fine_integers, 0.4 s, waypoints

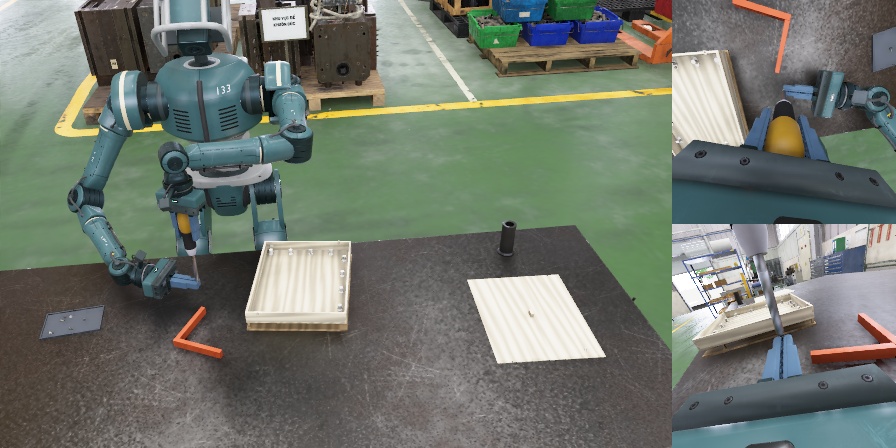R 466 -43 65, 29 96 -6, 96 -29 0, 2. L 467 -32 225, 1 -1 -100, -42 -91 1, 36. Base. Camera 1708 281 1035, -84 4 -55, 7 100 -4
46555,-4293,6491,-14768,-10943,-13819,175,46719,-3221,22485,30577,-6703,265,3593,0,0,0

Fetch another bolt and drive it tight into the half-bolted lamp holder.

46552,-4267,6528,-14767,-10945,-13821,0,46744,-3223,23419,30573,-6704,274,16,0,8,0
